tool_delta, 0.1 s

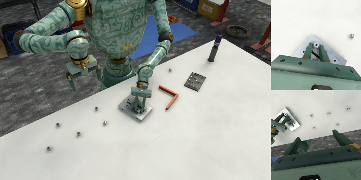R -212 621 609, 0 100 0, -83 0 -55, 110. L 22 872 650, -13 70 -70, -98 0 19, 24. Base. Camera 911, 0 74 67, 100 0 0

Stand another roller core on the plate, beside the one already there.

R500500500500500500500 L500500500500500500500 B500500500
